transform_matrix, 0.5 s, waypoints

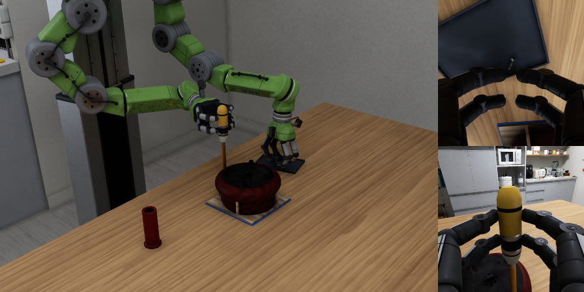R 460 -99 253, 85 -53 0, -53 -85 -1, 22, tips 18 -20 145, 18 18 145, -18 19 144, -18 -19 145. L 520 141 28, -3 -8 -100, 94 -33 0, 10, tips 18 13 130, 18 -13 130, -18 -14 130, -18 14 130. Base. Camera 1258 -1321 883, -50 75 -43, 84 54 -4
right matrix: -0.006 -0.527 0.850 0.460 -0.012 -0.850 -0.527 -0.099 1.000 -0.013 -0.001 0.253; gripper: 0.022; thumb: 0.018 -0.020 0.145; index: 0.018 0.018 0.145; middle: -0.018 0.019 0.144; ring: -0.018 -0.019 0.145
left matrix: 0.327 0.945 -0.026 0.520 0.942 -0.328 -0.075 0.141 -0.079 0.000 -0.997 0.028; gripper: 0.010; thumb: 0.018 0.013 0.130; index: 0.018 -0.013 0.130; middle: -0.018 -0.014 0.130; ring: -0.018 0.014 0.130
base: 0.000 0.000 0.000

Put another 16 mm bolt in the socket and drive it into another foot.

right matrix: -0.004 -0.526 0.850 0.463 -0.012 -0.850 -0.526 -0.098 1.000 -0.013 -0.003 0.256; gripper: 0.008; thumb: 0.018 0.006 0.132; index: 0.018 -0.019 0.123; middle: -0.018 -0.019 0.123; ring: -0.018 0.021 0.121
